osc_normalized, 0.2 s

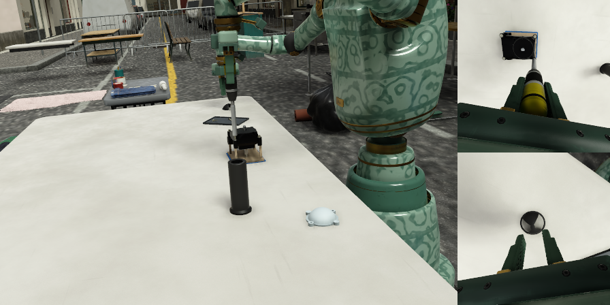R 436 -545 70, 0 0 -100, -65 76 0, 30. L 513 156 240, 3 -1 -100, 18 98 0, 31. Base. Camera 680 1366 428, -11 -95 -31, -99 14 -8

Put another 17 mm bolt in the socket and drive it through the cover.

[0.000, 0.000, 0.000, 0.000, 0.000, 0.000, 0.46, -0.004, -0.002, -0.014, 0.000, 0.000, 0.000, 0.61, 0.000, 0.000, 0.000]
